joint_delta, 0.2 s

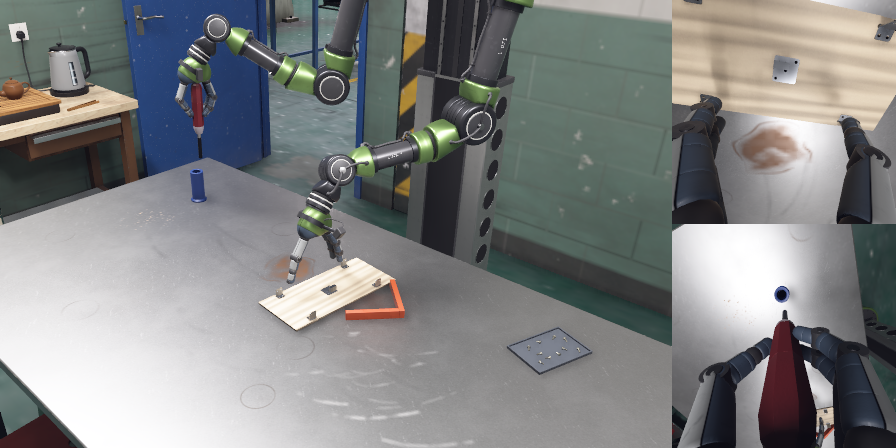R joints 45 6 116 15 -85 153, 418 -537 292, -2 -7 -100, -96 28 0, 19, tips 0 -18 145, 12 18 146, -12 18 146. L joints -28 7 75 -22 -47 -144, 521 18 59, 0 0 -100, 100 -4 0, 126, tips 0 75 145, 12 -74 147, -12 -74 146. Torso joints 753. Base. Camera 1451 900 836, -67 -59 -46, -67 75 2

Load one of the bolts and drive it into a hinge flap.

R513506488511501490485t500518493i500484493m500483493 L489503498488494514500t500499499i500500500m500500500 B504520500
